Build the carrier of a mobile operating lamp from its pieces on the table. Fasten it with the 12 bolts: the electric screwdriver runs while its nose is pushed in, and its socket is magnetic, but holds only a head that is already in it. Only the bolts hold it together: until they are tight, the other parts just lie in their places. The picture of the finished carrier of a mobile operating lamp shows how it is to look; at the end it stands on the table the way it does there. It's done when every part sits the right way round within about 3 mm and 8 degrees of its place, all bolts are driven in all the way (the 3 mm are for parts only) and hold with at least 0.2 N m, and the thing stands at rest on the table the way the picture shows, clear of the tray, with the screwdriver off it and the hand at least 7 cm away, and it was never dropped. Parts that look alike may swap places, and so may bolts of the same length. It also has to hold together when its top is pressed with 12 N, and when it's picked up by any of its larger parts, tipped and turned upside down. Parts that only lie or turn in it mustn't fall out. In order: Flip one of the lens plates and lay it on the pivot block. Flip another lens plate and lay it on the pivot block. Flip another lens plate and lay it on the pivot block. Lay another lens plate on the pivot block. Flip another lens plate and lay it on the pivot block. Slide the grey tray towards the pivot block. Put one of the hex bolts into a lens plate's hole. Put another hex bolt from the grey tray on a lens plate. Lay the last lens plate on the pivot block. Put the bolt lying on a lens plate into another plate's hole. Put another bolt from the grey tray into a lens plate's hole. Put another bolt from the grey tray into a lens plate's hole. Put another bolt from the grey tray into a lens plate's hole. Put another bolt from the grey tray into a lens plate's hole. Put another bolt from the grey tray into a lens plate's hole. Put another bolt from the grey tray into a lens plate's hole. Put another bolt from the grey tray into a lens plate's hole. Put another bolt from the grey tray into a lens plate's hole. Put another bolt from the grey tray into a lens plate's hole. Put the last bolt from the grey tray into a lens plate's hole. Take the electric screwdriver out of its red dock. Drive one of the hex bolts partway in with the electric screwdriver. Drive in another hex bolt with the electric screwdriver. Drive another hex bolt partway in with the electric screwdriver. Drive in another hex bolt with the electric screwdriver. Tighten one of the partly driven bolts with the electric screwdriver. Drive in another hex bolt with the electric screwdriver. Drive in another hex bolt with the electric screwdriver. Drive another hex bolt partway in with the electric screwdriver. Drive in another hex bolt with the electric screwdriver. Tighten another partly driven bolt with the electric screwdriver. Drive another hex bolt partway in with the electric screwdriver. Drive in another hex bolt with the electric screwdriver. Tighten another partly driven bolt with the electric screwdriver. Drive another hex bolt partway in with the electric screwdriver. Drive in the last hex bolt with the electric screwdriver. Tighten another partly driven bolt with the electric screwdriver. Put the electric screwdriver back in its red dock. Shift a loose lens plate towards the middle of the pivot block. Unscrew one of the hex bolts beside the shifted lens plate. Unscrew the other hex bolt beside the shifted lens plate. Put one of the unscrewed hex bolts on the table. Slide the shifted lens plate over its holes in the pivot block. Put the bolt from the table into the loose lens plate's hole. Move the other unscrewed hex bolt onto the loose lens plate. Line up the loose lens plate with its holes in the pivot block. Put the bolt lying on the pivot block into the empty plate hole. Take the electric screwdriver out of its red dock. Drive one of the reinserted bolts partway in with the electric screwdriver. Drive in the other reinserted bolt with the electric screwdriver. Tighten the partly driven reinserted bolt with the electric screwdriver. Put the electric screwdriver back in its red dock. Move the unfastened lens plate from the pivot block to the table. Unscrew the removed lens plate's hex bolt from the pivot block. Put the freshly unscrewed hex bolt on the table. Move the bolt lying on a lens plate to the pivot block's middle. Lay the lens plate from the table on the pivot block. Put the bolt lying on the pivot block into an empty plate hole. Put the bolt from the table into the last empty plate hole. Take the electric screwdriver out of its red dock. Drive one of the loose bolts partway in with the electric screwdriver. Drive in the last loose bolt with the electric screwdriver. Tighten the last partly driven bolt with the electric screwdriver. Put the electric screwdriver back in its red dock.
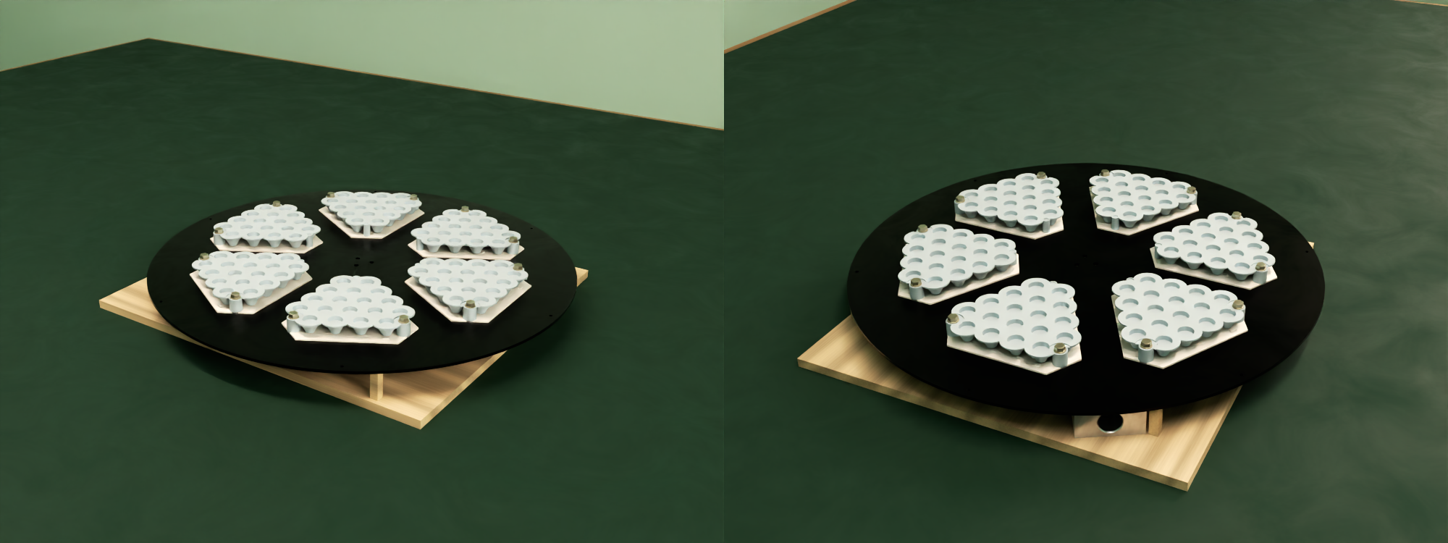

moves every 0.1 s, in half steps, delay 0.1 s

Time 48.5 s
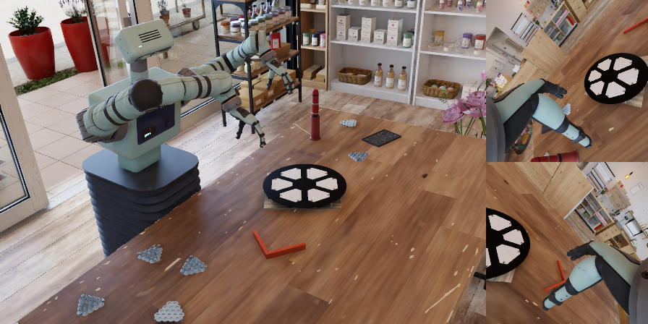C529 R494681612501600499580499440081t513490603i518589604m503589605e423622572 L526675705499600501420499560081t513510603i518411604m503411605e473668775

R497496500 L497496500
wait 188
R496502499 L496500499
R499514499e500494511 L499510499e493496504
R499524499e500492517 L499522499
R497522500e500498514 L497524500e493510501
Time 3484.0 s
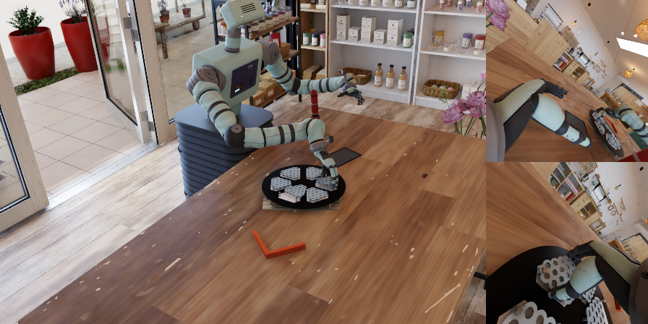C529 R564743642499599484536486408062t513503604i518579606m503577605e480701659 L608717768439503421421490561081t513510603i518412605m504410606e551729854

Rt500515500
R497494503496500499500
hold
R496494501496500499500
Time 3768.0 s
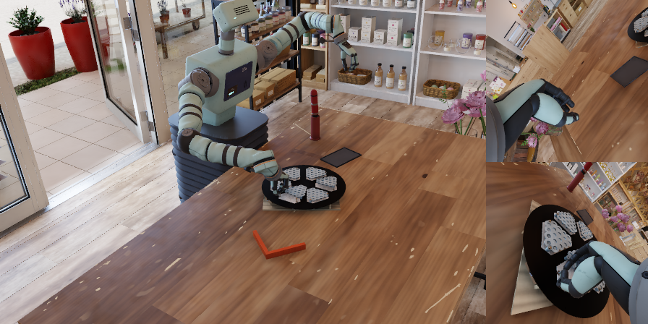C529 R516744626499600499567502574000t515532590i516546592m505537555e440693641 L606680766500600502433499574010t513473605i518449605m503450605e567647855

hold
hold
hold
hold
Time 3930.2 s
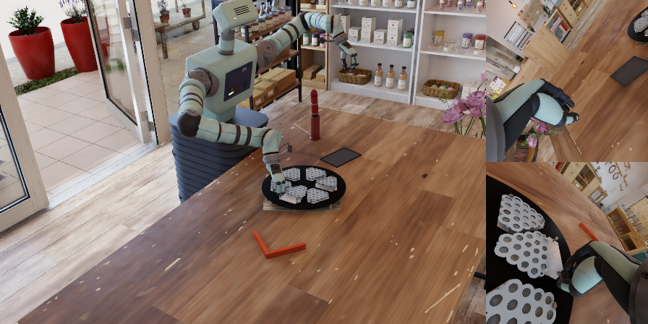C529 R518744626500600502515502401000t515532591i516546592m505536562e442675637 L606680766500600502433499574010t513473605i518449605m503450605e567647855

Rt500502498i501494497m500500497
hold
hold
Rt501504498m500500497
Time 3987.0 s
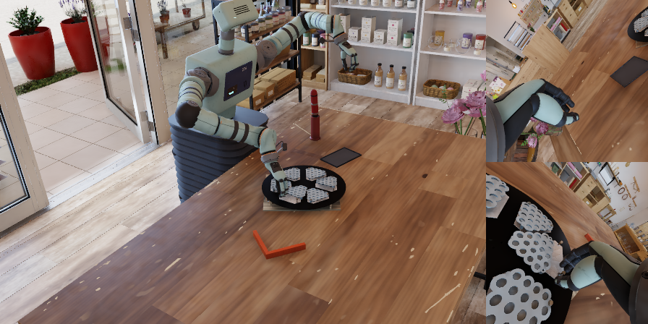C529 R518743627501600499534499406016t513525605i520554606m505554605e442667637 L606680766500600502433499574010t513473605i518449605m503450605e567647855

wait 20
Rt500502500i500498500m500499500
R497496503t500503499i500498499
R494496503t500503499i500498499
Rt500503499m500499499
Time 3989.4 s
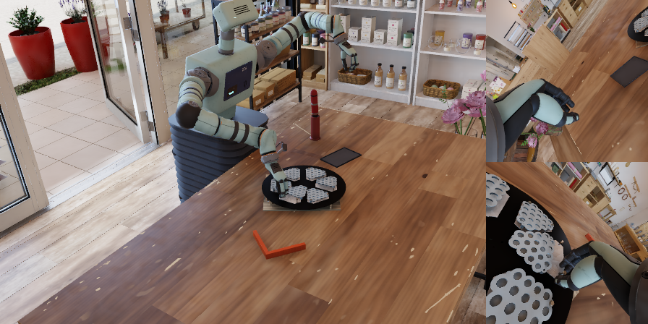C529 R518743627501600499534499406013t513527604i520552605m505553605e442667637 L606680766500600502433499574010t513473605i518449605m503450605e567647855

Ri500499500
Rt500501500
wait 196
Rt500501500m500499500
R497496500
hold
R499496501
hold
Ri500499500
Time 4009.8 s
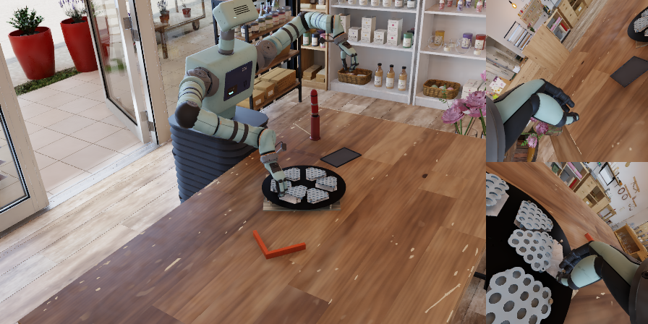C529 R518743627501600499534499406008t513530604i519551605m505551604e442666637 L606680766500600502433499574010t513473605i518449605m503450605e567647855

hold
hold
hold
Rt500501500
hold
hold
Rm500499500
hold
hold
Ri500499500
hold
hold
Rt500501500
hold
hold
Rm500499500
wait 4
Ri500499500
hold
hold
Rt500501500
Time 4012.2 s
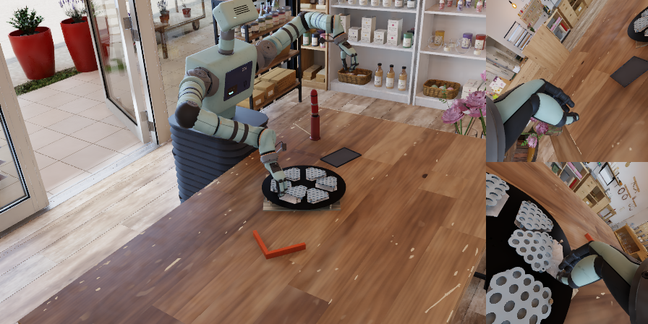C529 R518743627501600499534499406005t513532604i519549605m505549604e442666637 L606680766500600502433499574010t513473605i518449605m503450605e567647855

hold
hold
Rm500499500
hold
hold
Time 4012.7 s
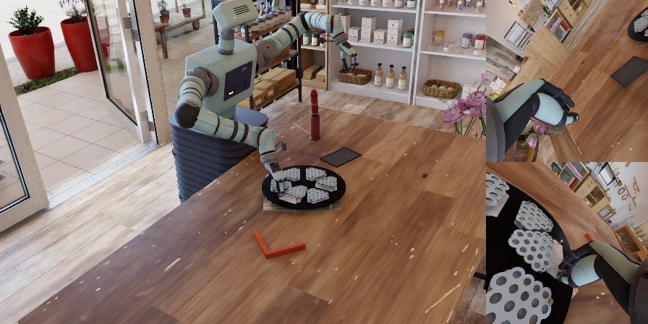C529 R518743627501600499534499406004t513532604i519549605m505549604e442666637 L606680766500600502433499574010t513473605i518449605m503450605e567647855

hold
hold
Ri500499500
hold
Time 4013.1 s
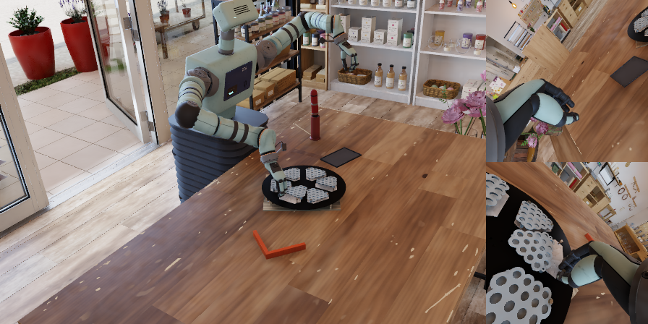C529 R518743627501600499534499406003t513532604i519548605m505548604e442666637 L606680766500600502433499574010t513473605i518449605m503450605e567647855

hold
Rt500501500
hold
hold
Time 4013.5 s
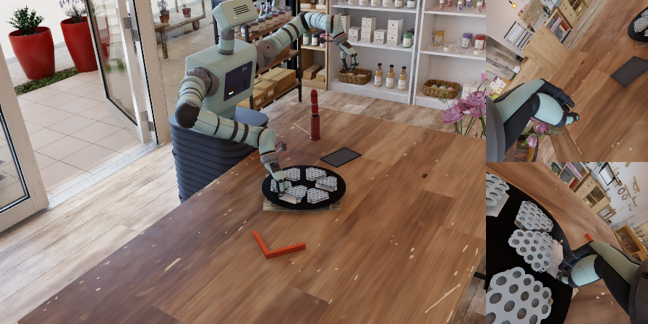C529 R518743627501600499534499406003t513533604i519548605m505548604e442666637 L606680766500600502433499574010t513473605i518449605m503450605e567647855

Rm500499500
hold
hold
hold
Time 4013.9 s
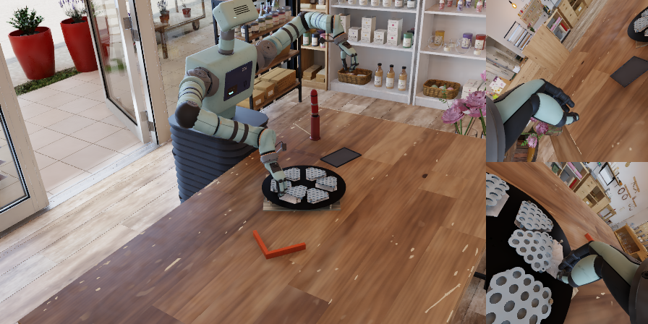C529 R518743627501600499534499406002t513533604i519548605m505548604e442666637 L606680766500600502433499574010t513473605i518449605m503450605e567647855

hold
hold
hold
hold
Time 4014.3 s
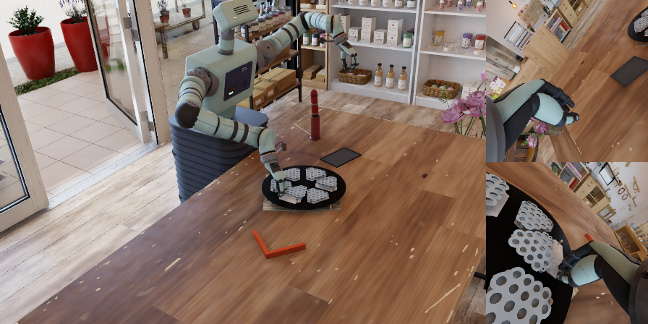C529 R518743627501600499534499406002t513533604i519548605m505548604e442666637 L606680766500600502433499574010t513473605i518449605m503450605e567647855

hold
hold
Rt500497500i500502500m500502500
Rt499494501i501504501m500505501
Rt499493501i501505501m500505501
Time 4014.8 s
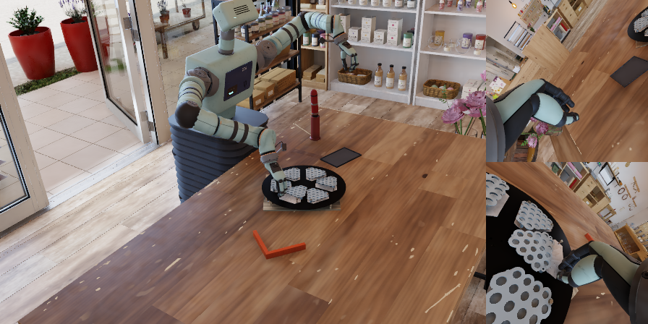C529 R518743627501600499534499406004t513532604i519548605m505548604e442666637 L606680766500600502433499574010t513473605i518449605m503450605e567647855

Ri500504500
Rt500497500
hold
hold
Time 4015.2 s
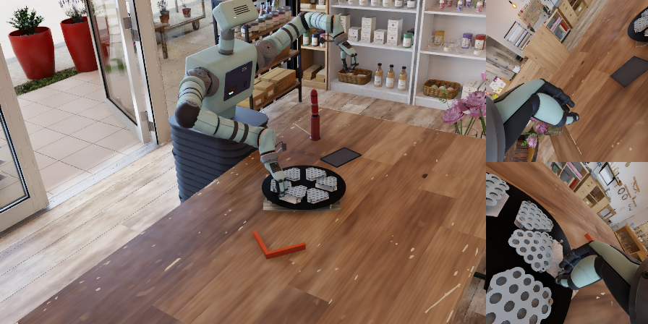C529 R518743627501600499534499406014t512526605i520553605m505553605e442666637 L606680766500600502433499574010t513473605i518449605m503450605e567647855

hold
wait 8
Rt500503500i500499500m500498500
Rt500504500i500496500m500496500
hold
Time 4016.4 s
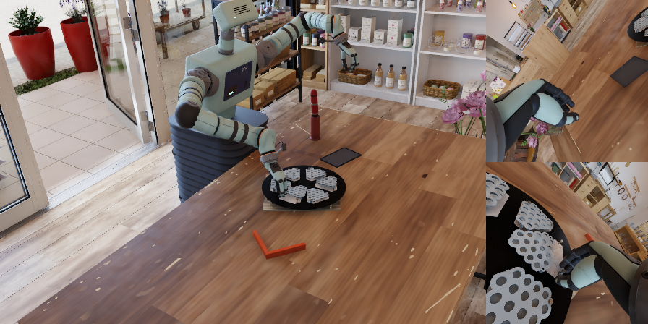C529 R518743627501600499534499406011t513528605i520552605m505551605e442666637 L606680766500600502433499574010t513473605i518449605m503450605e567647855

Rt501507498i500497499m500497499
Rt502518493i499493497m500492496
Rt500500501i500499500m500499500
Rt499495501i500503501m500502501
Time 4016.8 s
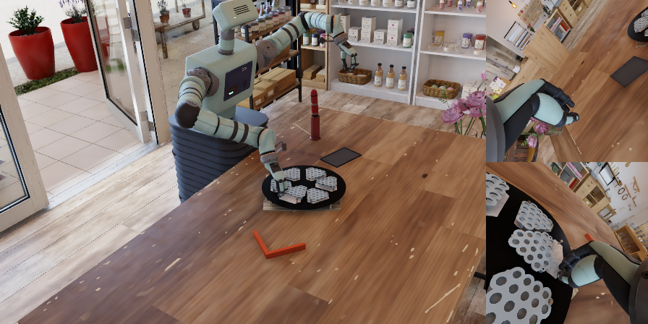C529 R518743627501600499534499406000t514539602i519547604m505545603e442666637 L606680766500600502433499574010t513473605i518449605m503450605e567647855

Rt500498501i500501501m500501501
Rt500496501i501500501m500502501
hold
hold
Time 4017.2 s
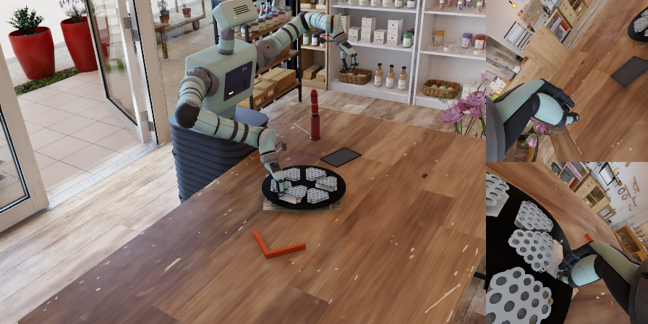C529 R518743627501600499534499406004t513532604i520549605m505548605e442666637 L606680766500600502433499574010t513473605i518449605m503450605e567647855

hold
hold
hold
hold
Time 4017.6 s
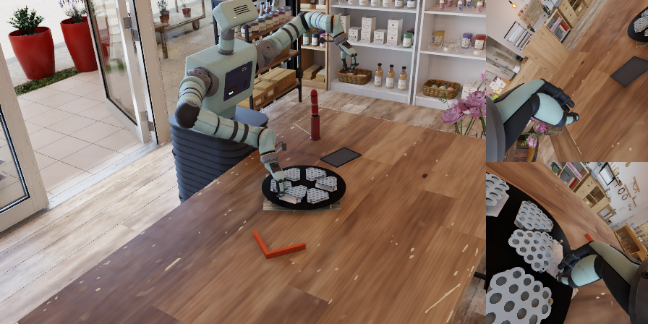C529 R518743627501600499534499406005t513530605i520548606m505549605e442666637 L606680766500600502433499574010t513473605i518449605m503450605e567647855

hold
Rt500505500i500494500m500495500
R499498499
Rt500506500m500494500
Rt500504499i499496499m500498499
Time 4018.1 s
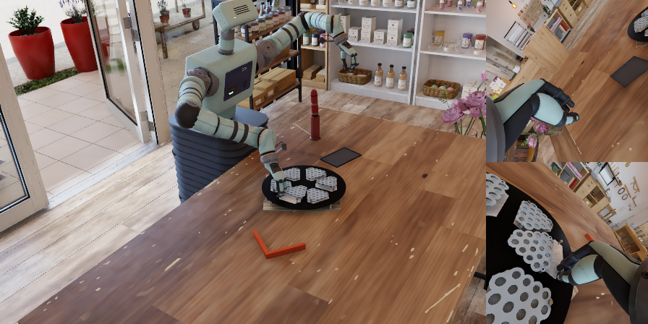C529 R518743627501600499534499406000t513535605i521543606m505544606e442666637 L606680766500600502433499574010t513473605i518449605m503450605e567647855

R499498501t500504499i499497499m500498499
Rm500498499
Rt500504499i499497499
hold
Ri499498499
Rt500503499
hold
Rt500504499
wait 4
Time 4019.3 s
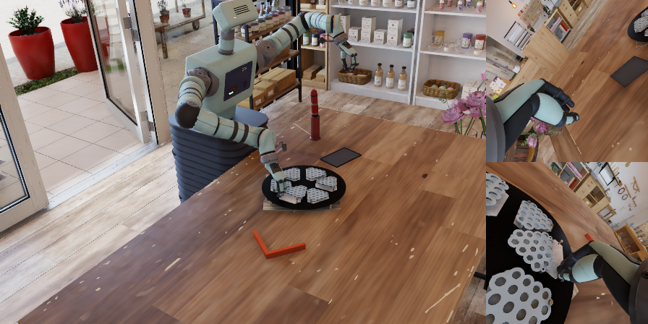C529 R518743627501600499534499406000t513536605i520542605m506543605e442667637 L606680766500600502433499574010t513473605i518449605m503450605e567647855

Rt501503499
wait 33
Rt501511496i498494498m499495497
R497494500t503523489i497488495m499489494
R497490500t505533480i495483491m498484490
R499488501t505532480
R499482501t504519486i495490494m500492494
R499476501t502497500i499502500m500506502
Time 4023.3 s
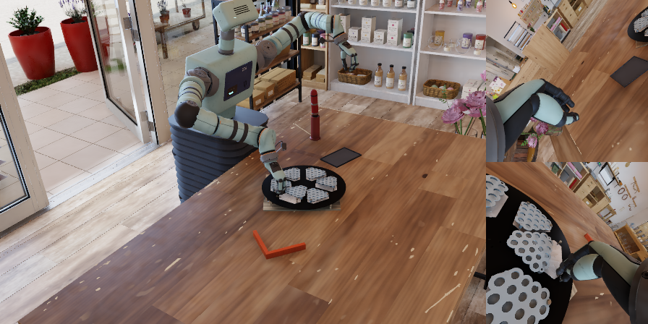C529 R518741627501600499534499406000t513554596i519536603m504532599e441665637 L606680766500600502433499574010t513473605i518449605m503450605e567647855

R499476501t500476507i502514502m501517505
R499480501t500470509i503519503m501522507
R499486501t500470509i502516502
Ri502516504m501520508
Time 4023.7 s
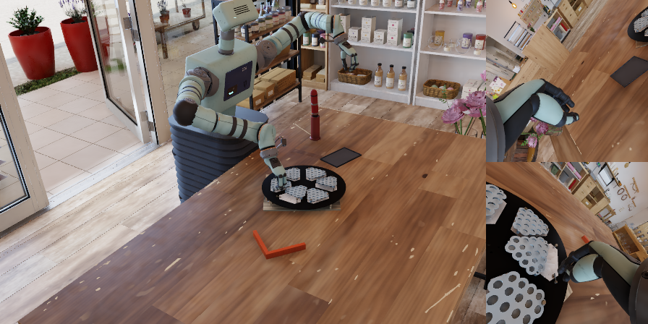C529 R518737627501600499534499406000t513551596i519539601m504536597e440664637 L606680766500600502433499574010t513473605i518449605m503450605e567647855

Rm501518508
Rm501519508
Ri502517505
hold
hold
Rm501519509
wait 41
Rm501518508
Rt500471510i503521507m501516506
Rt500463510i501531508m500505498
Rt498450510i499541507m500498482
